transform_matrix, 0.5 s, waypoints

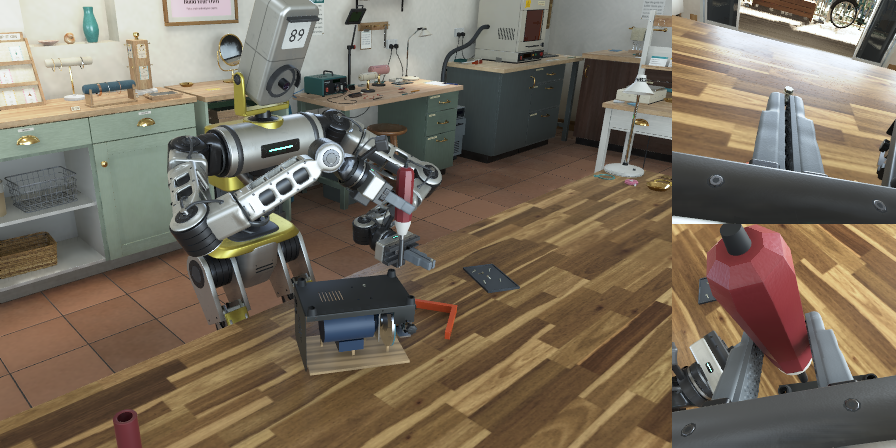R 496 35 1094, 36 74 -57, 90 -44 -1, 34. L 495 133 922, 100 3 -9, 3 -100 0, 2. Base. Camera 1279 -859 1531, -69 62 -38, 67 75 0
right matrix: 0.263 0.896 0.359 0.496 0.511 -0.445 0.736 0.035 0.819 -0.010 -0.574 1.094; gripper: 0.034
left matrix: 0.093 0.027 0.995 0.495 0.004 -1.000 0.027 0.133 0.996 0.001 -0.094 0.922; gripper: 0.002
base: 0.000 0.000 0.000

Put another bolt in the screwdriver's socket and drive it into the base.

right matrix: 0.346 0.793 0.502 0.513 0.451 -0.609 0.652 0.125 0.823 0.001 -0.569 1.100; gripper: 0.024
left matrix: 0.093 0.026 0.995 0.494 0.003 -1.000 0.026 0.133 0.996 0.001 -0.093 0.922; gripper: 0.004
